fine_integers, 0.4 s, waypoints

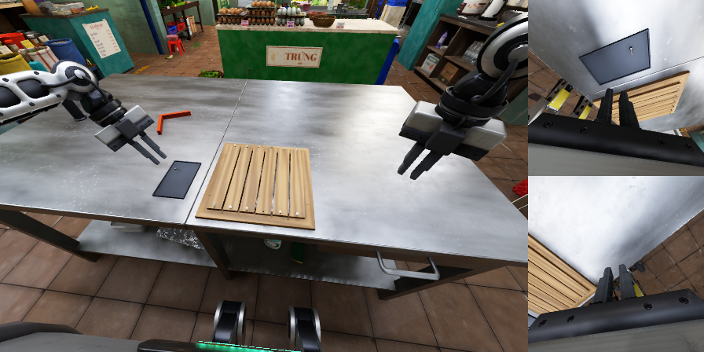R 391 -270 930, 0 0 -100, -54 -84 0, 12. L 455 318 866, -5 -44 -90, 81 -54 22, 12. Base. Head 4 48. Camera 118 6 1194, 66 5 -75, 8 -100 0
39072,-26981,93029,-30122,8779,-6,1226,45456,31767,86609,24418,12362,-3457,1209,0,0,0,765,8442

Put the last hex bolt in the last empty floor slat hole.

39078,-26980,93021,-30125,8781,1,1226,49481,34708,82758,19795,15835,-6672,1208,-1,8,3,744,8438
